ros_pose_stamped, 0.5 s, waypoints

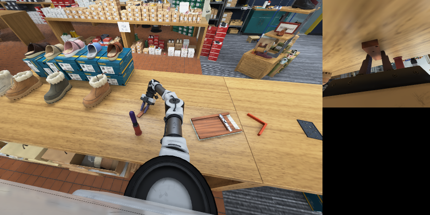R 751 236 17, -63 31 -71, -44 -90 0, 27. Base. Head 9 50. Camera 246 12 689, 64 10 -77, 16 -99 0
pose: {position: {x: 0.7508, y: 0.2356, z: 0.0175}, orientation: {x: -0.901, y: 0.209, z: 0.370, w: 0.087}}
gripper: {position: 0.0274}
base: {forward: 0.0000, left: 0.0000, turn_left: 0.000}
head: {pan: 0.156, tilt: 0.871}

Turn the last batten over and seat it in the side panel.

pose: {position: {x: 0.7500, y: 0.2406, z: 0.0475}, orientation: {x: -0.921, y: 0.286, z: 0.265, w: -0.009}}
gripper: {position: 0.0000}
base: {forward: 0.0000, left: -0.0001, turn_left: 0.000}
